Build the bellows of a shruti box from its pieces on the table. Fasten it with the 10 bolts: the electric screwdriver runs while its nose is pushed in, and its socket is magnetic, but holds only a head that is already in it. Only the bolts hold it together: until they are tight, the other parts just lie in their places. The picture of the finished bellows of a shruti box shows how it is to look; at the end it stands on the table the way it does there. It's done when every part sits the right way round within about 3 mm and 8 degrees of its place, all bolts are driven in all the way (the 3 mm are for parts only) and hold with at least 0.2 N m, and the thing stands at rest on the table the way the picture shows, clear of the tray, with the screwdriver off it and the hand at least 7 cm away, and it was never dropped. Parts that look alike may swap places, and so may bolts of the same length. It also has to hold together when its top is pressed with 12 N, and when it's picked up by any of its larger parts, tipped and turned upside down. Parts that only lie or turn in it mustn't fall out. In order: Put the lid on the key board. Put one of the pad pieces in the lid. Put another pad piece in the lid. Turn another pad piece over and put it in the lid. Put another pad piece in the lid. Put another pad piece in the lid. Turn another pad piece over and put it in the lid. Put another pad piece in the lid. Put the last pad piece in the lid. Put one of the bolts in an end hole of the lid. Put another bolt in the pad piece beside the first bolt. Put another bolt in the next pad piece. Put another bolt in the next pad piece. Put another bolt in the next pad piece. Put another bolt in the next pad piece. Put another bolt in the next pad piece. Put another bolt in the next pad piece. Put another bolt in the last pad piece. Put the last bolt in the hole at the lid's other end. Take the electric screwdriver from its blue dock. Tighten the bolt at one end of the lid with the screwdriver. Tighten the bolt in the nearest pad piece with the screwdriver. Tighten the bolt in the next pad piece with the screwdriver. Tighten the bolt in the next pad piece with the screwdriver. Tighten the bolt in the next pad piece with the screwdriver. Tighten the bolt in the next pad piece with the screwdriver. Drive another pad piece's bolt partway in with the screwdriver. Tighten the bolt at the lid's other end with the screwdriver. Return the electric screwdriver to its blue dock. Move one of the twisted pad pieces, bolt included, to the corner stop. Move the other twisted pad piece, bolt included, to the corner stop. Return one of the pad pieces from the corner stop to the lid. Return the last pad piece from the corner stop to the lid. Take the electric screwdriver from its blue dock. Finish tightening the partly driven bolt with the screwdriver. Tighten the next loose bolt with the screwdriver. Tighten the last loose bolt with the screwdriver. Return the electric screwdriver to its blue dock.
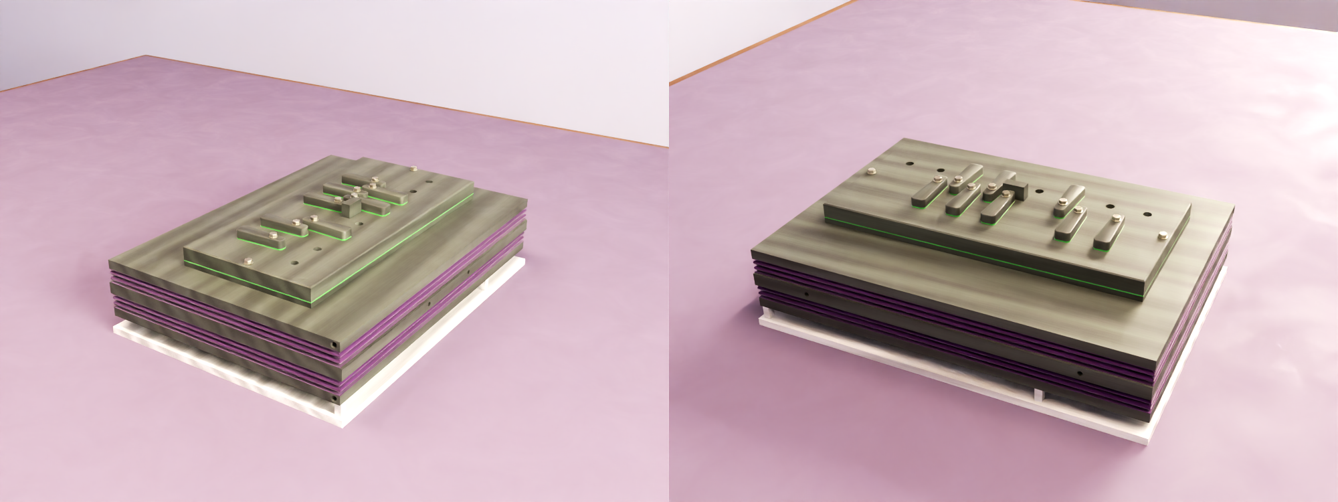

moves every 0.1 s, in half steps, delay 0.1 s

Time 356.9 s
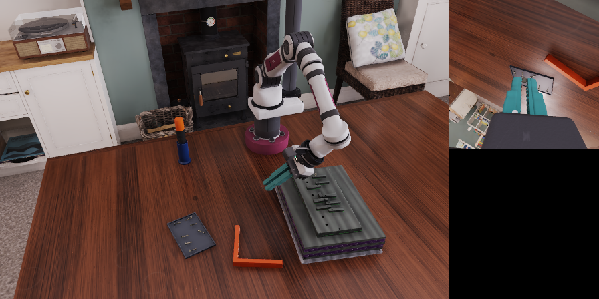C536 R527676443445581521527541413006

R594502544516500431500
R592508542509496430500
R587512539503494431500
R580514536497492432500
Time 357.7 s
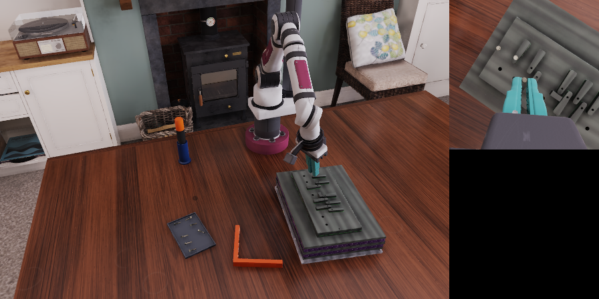C536 R561682459526593527560506421006

R509520503499500492500
R504514499499500496500
R502510500
hold
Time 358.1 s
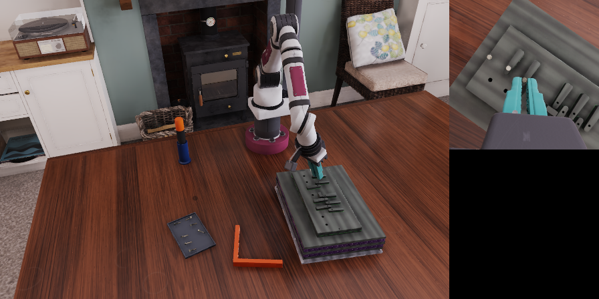C536 R562685459530592526561503421006

hold
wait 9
R500502500
hold
R500506500
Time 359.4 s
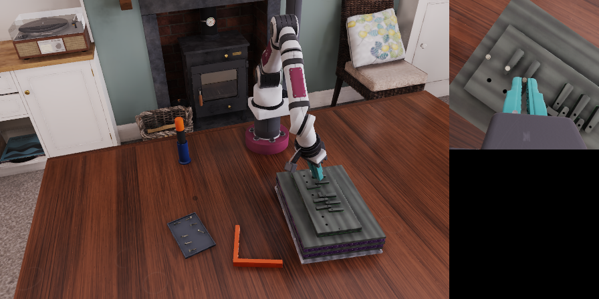C536 R562685459530592526561503421006

R500508500
R500508500
R500506500
R500506500
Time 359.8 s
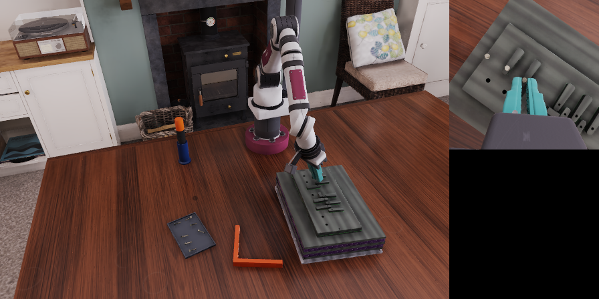C536 R562687459530592526561503421006

R500506500
R500508500
hold
hold
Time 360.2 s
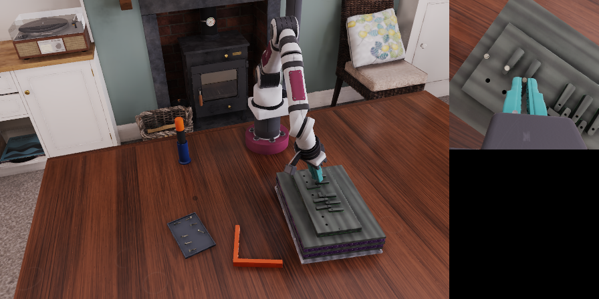C536 R562687459530592526561503420006

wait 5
R500506500
R498504500
R500500500
hold
hold
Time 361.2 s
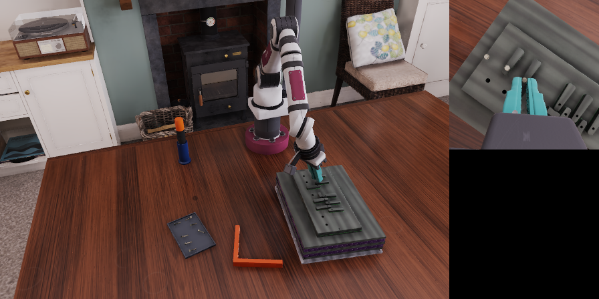C536 R562687459530592526561503420006

hold
R500504498
R500506498
hold
